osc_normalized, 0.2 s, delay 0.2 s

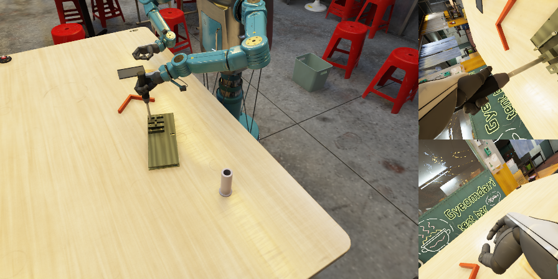R 503 -95 127, 62 76 -20, 77 -64 -4, 3, tips 18 34 107, 18 61 108, 6 43 74. L 651 290 191, 83 36 -43, -37 93 5, 0, tips 67 -96 78, 21 -31 72, 5 -29 60. Base. Camera 839 1181 833, -36 -61 -71, -87 50 1

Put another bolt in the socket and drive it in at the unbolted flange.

[0.000, 0.000, 0.000, 0.000, 0.000, 0.000, 0.93, 0.000, 0.000, 0.000, 0.000, 0.000, 0.000, 0.000, 0.000, 0.000, 0.003, 0.005, 0.011, 0.000, 0.000, 0.000, 1.00, 0.000, 0.000, 0.000, 0.000, 0.000, 0.000, 0.000, 0.000, 0.000, 0.000, 0.000, 0.000]
